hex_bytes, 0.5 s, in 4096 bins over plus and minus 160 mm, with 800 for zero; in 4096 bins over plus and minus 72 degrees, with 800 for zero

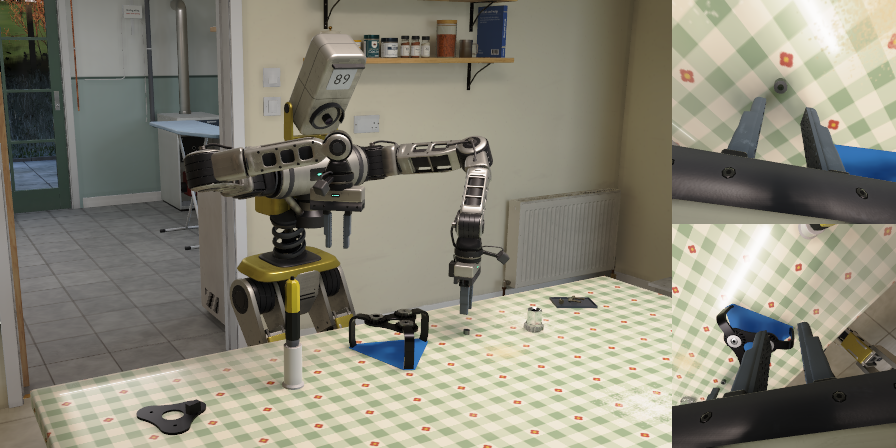R 5 407 1587, 0 100 0, -98 0 18, 27. L 328 629 1809, 0 100 0, -35 0 -94, 35. Base. Camera 703, 0 23 97, 100 0 0

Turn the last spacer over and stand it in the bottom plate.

800800800800800800C0981B7C38D9800800800AD6800800800
